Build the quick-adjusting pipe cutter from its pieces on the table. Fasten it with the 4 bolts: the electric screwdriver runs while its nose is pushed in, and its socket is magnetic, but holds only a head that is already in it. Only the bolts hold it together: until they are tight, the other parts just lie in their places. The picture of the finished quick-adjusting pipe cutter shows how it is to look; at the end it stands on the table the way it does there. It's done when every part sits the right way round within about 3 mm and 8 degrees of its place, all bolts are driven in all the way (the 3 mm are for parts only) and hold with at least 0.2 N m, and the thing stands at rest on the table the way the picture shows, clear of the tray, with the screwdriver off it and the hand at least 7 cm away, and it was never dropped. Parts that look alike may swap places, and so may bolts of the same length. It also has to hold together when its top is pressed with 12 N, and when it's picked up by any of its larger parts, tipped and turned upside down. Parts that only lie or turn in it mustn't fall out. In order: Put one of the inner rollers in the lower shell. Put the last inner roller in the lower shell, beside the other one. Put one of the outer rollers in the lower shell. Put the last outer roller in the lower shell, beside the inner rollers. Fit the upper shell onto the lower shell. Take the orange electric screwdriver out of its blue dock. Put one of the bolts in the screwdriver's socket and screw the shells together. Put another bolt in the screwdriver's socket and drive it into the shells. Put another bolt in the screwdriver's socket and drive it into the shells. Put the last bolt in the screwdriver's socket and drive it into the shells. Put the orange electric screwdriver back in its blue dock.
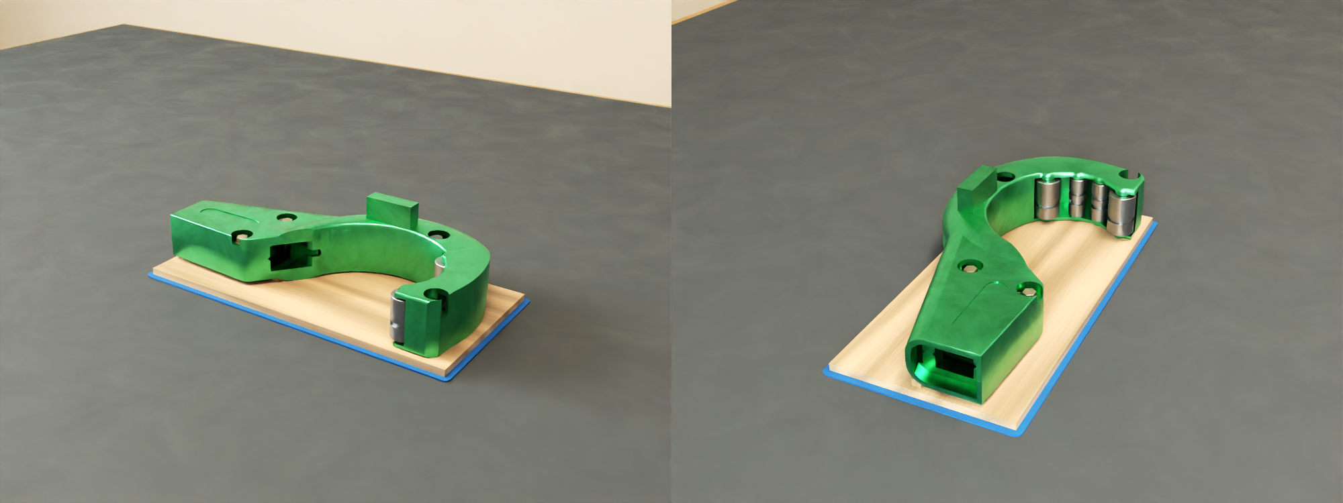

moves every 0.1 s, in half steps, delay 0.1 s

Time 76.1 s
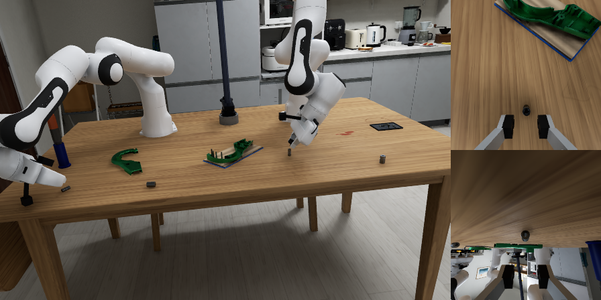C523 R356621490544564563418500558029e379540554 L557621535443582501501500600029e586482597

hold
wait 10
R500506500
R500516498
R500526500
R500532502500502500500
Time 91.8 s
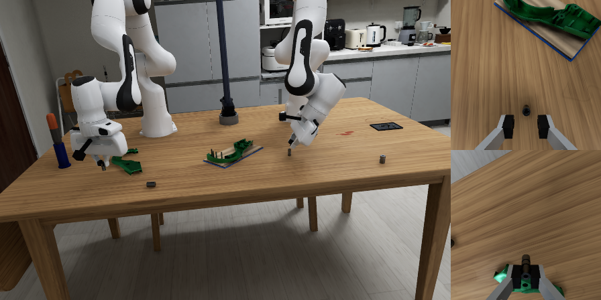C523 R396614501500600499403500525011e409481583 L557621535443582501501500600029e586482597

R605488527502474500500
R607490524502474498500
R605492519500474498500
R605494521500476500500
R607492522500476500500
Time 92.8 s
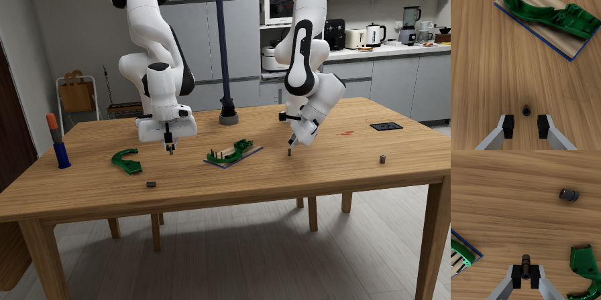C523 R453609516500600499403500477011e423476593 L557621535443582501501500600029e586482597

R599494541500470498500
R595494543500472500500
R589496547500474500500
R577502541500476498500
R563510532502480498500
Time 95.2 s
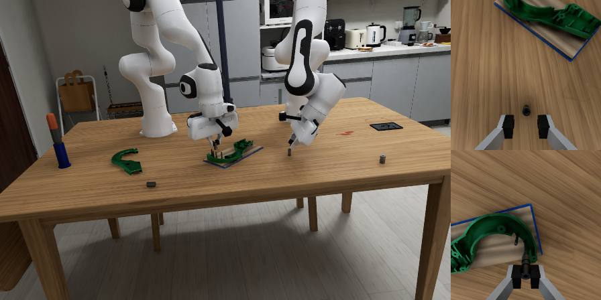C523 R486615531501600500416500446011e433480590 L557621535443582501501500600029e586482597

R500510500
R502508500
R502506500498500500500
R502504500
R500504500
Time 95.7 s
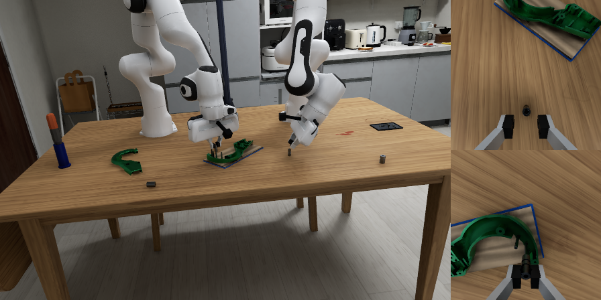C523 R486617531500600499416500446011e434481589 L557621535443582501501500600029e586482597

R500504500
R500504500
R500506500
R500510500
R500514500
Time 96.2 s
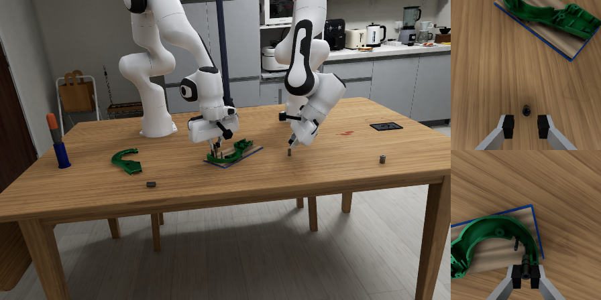C523 R486618531500600499416500446011e435482588 L557621535443582501501500600029e586482597

R500512498
R500510500
R500510500
R498510502
R498510500
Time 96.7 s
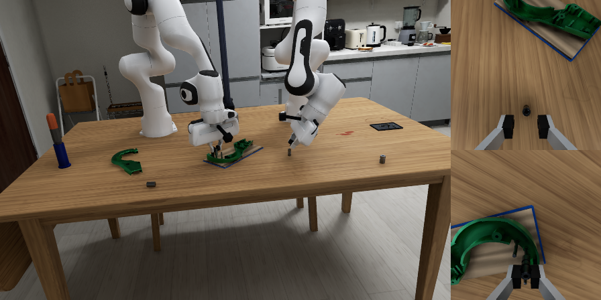C523 R486621531500600499416500446011e436483587 L557621535443582501501500600029e586482597

R498512500
R500514500
R500512500
R500510502
R500510502
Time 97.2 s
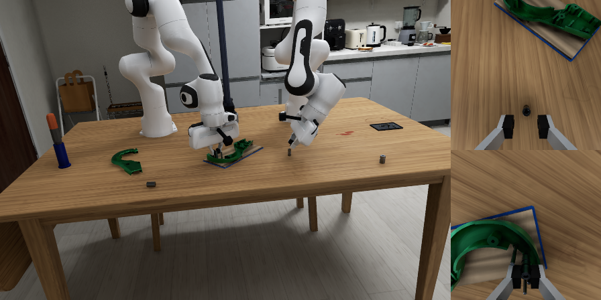C523 R486624531500600499416500446011e437485585 L557621535443582501501500600029e586482597

hold
R500502502500498500515
R500500502500500500507
hold
hold
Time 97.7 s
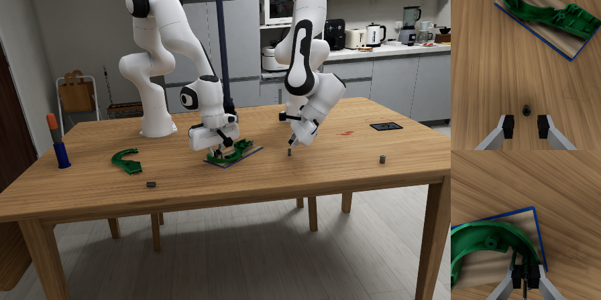C523 R486625532500600499416500446018e438485584 L557621535443582501501500600029e586482597

hold
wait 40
L500502500
L500508500
L500514502
L500520504
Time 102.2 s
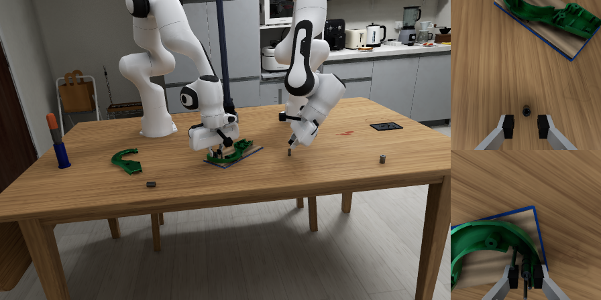C523 R486625532500600499416500446018e438485584 L557623535443582501501500600029e586483596

L500522504
L500520502
L500512496
L500508496
hold
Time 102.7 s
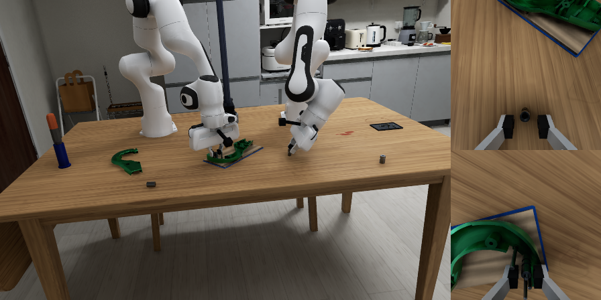C523 R486625532500600499416500446018e438485584 L557627535443582501501500600029e586486593

L502502498
hold
L500502500
L500502500500500500471
hold
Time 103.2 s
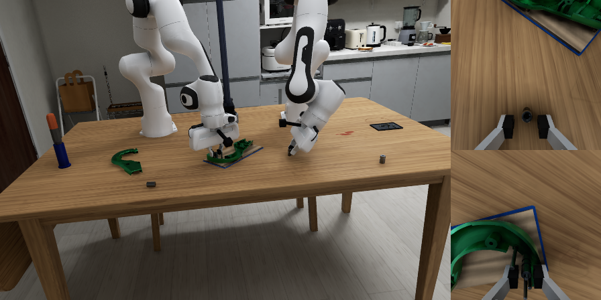C523 R486625532500600499416500446018e438485584 L557628535443582501501500600029e586486592

L500500500
hold
hold
hold
hold
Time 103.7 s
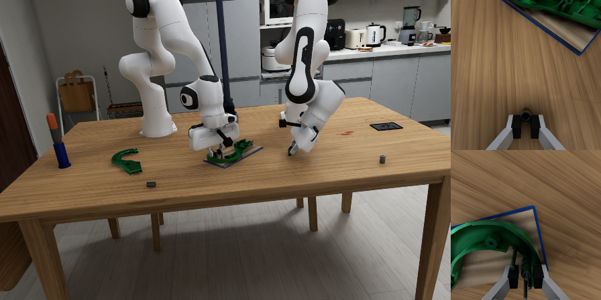C523 R486625532500600499416500446018e438485584 L557628535443582501501500600011e586486592

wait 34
R500498500 L500498500
R500490498 L500490500
R500478498 L500476500
R500456500 L502458498500500496500
R492442496 L502448498500500490500
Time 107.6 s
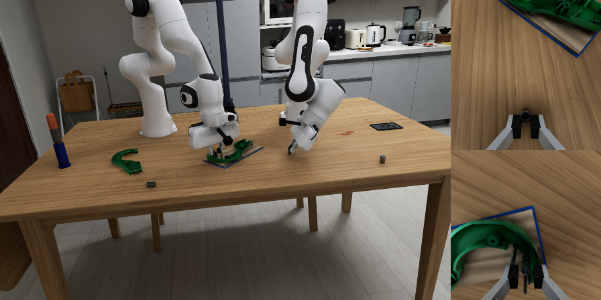C523 R486622532500600499416500446018e435483587 L557624535443582500501500600011e586483596

R467440481 L502460500501500480500
R437452466502500500500 L500482502499502470500
R419460457 L500498502499502464500
R409468457 L500502500499500462500
R403474457 L500506502499500462500
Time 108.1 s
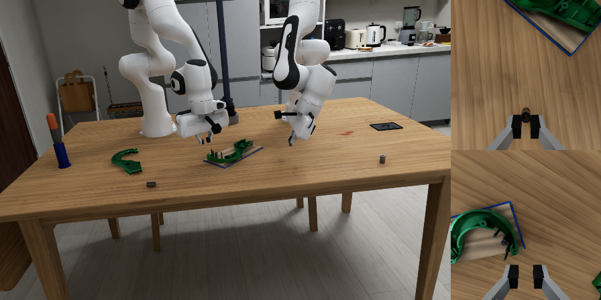C523 R472608524501600499416500446018e426476594 L558618535463593501501500600011e581479603

R401478459 L498506500499500462500
R405476467 L498506500499500462500
R407476475 L498508500497502462500
R405472481500500502500 L500508502497502462500
R400472489 L502506502499500462500
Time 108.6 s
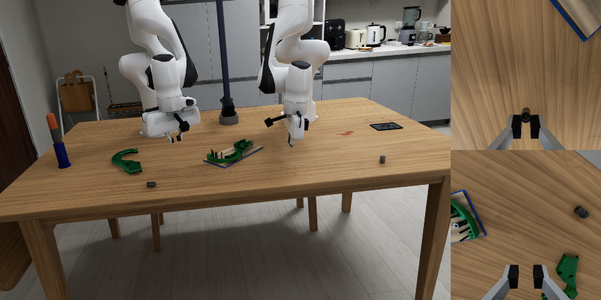C523 R446602516501600499416500446018e418473599 L558619535497600500501500600011e570480605

R400472497 L502502502499500462500
R400474503 L500504502499502462500e441514516
R408474507 L500504500499502462500
R418478507502502502500 L500504500499500462500
R436484506 L502502500499500462500
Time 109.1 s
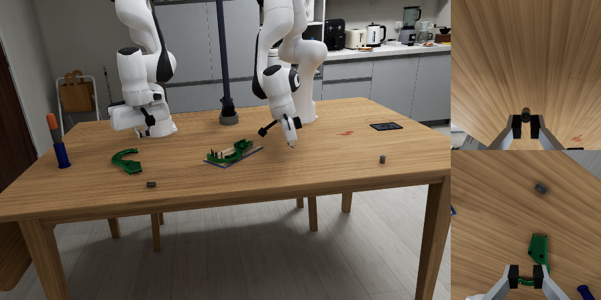C523 R421595516501600499416500446018e412470607 L558620535530595500501500600011e556483609

R452490504 L502502500499502460500
R468492505 L502500500499500460500
R482496503 L500500500499500462500
R492500502 L500502500501500464500
L500504500501500466500e444542508
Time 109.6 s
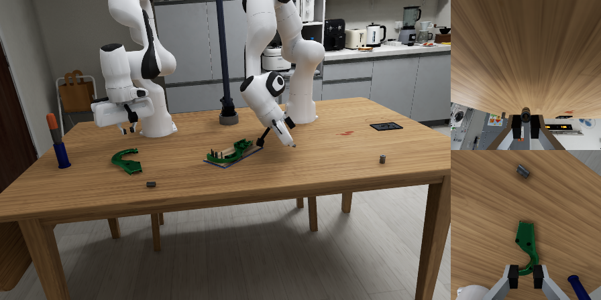C523 R411592517500600500416500446018e410469609 L558620535561579499501501600011e543491611

L498510500499500470500
L498518500499502474500
L500528500501502482500
L500534500500500490500
L500530500500500496500
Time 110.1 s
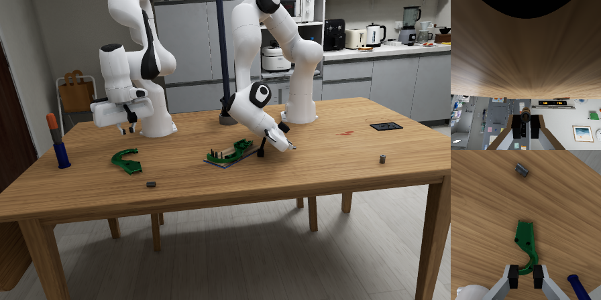C523 R410593517500600500416500446018e410469609 L558625535577564499501500600011e532501611

L500522500
L500512500
L502506500
hold
L500502500
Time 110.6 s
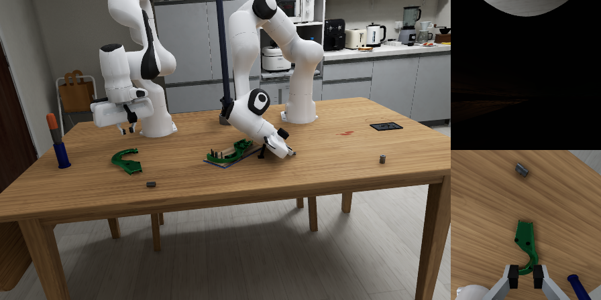C523 R410593517500600500416500446018e410469609 L558629535578563499501500600011e531504610

L500502500
L500502502500500500514
hold
hold
hold
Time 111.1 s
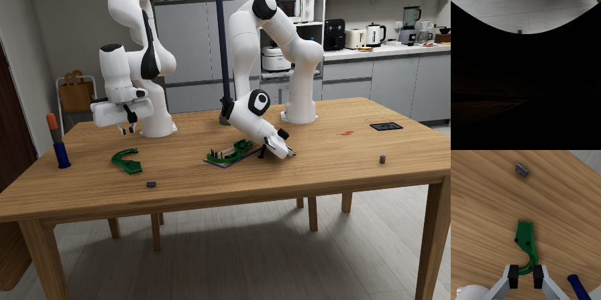C523 R410593517500600500416500446018e410469609 L558629535578563499501500600021e531504610

hold
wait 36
L500492500
L500484500500500500504
L500472494500500504500
L500462488500500508500
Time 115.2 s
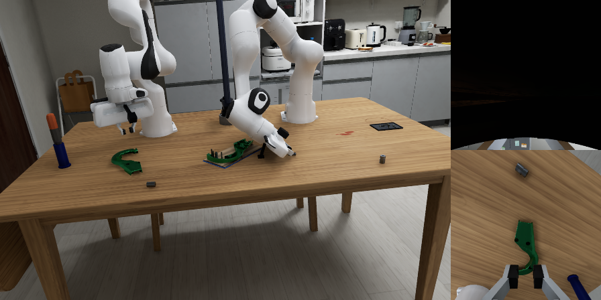C523 R410593517500600500416500446018e411469609 L558627535577563499502500600025e532501611

L501464476499498520500
L501478470501498530500
L503484462501500536500
L501486460501500538500
L501486460501498538500
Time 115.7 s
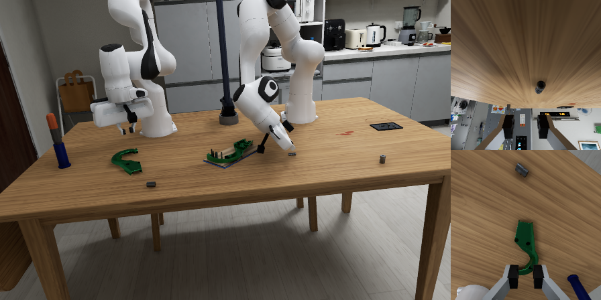C523 R410593517500600500416500446018e410469609 L558620528561580499501500600029e545492607

L503488460501498538500
L501488462499500540500
L501488464499500540500
L499488468499500540500
L501486474501498540500
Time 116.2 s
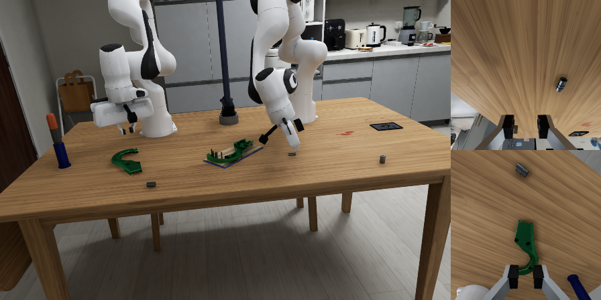C523 R410593517500600500416500446018e410469609 L559617518530595500501500600029e559487601

L503486482501498540500
L502488488499498540500
L502490498499500540500
L504492506501500540500e544488499
L503492518501498540500
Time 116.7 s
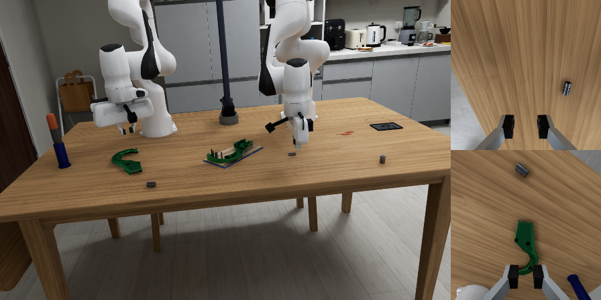C523 R410593517500600500416500446018e410469609 L559613514495600499501501600029e573483599

L501496530501498540500
L501496546501500540500
L500502562501500538500
L502508566501498536500
L502518564501500534500
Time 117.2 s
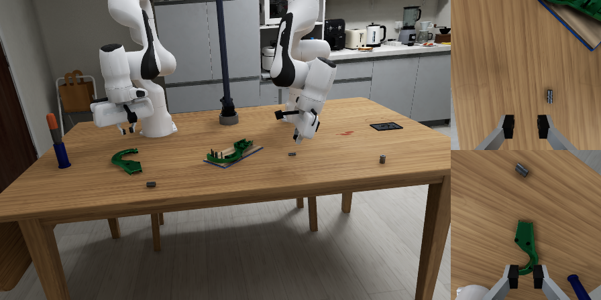C523 R410593517500600500416500446018e410469609 L560613526461592499500501600029e583479603

L502530548501500528500
L499540532503500518500
L497540518504500510500
L500528508
L500512502
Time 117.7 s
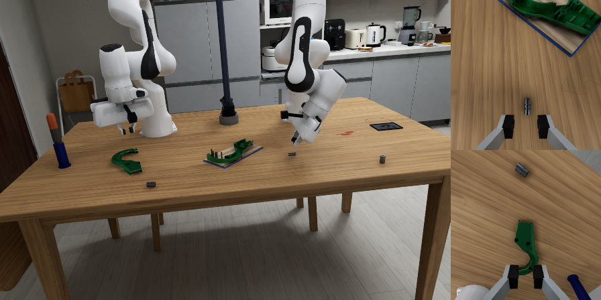C523 R411593517500600500416500446018e411469609 L560621535445584499499500600029e585482598

hold
hold
hold
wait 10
L500504500
L500510502
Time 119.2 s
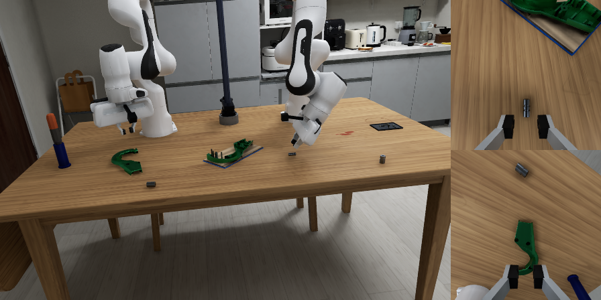C523 R410593517500600500416500446018e410469609 L560622535445584500499500600029e585482597

L500520502
L498528500
L498534500500502500500
L500528500
L502518500
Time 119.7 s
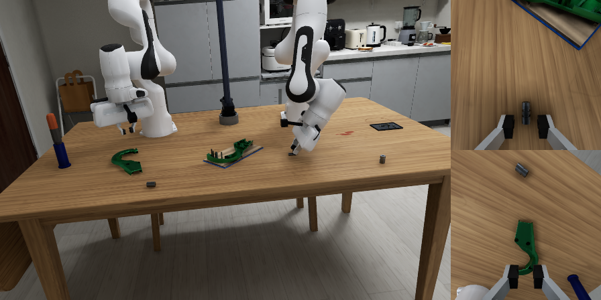C523 R411593517500600500416500446018e410469609 L560628535445584500500500600029e585485593

L500508498
L498506500
L500504500
hold
hold
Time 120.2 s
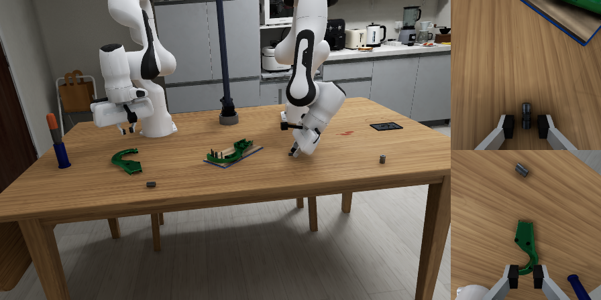C523 R410593517500600500416500446018e410469609 L560630535445584500500500600029e585487591

L500500500500500500471
hold
hold
hold
hold
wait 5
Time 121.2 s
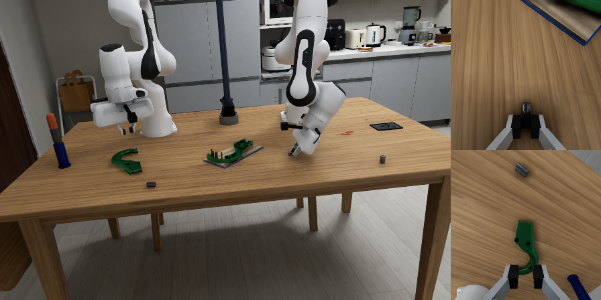C523 R410593517500600500416500446018e410469609 L560631535445584500500500600011e585487591

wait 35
L500496500
L502486498
L500472498500500498500
L496454498500502496500
L484442499500506492500
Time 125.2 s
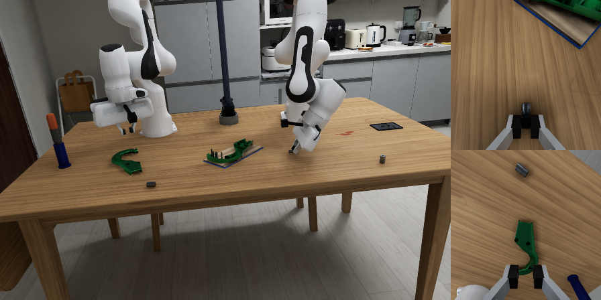C523 R410593517500600500416500446018e410469609 L559625535446584500500500600011e585484595

L470442501499514482500
L454452503497522474500
L446462500497524470500
L444470502495524470500
L446470502493524470500
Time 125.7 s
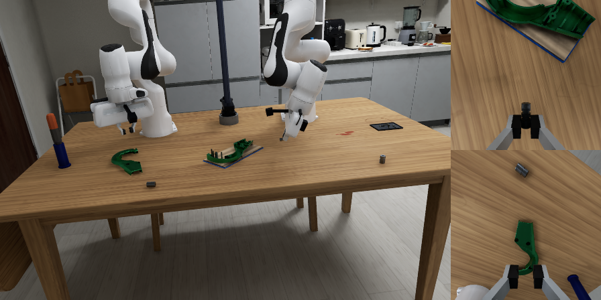C523 R411593517500600500416500446018e411469609 L550613535464593506516500599011e580478605

L448468502491524472500
L452468500491524472500
L454472501489524472500
L452474500489524472500
L450476498487524474500
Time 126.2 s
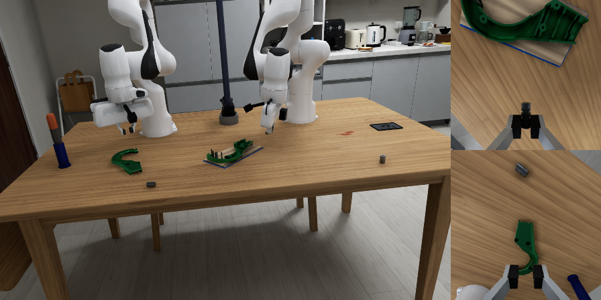C523 R410593517500600500416500446018e410469609 L535605536494600502539500592011e573475613

L450476498487524474500
L450478498485524473500
L448484498483524475500
L448492500483524475500
L450496500483524475500
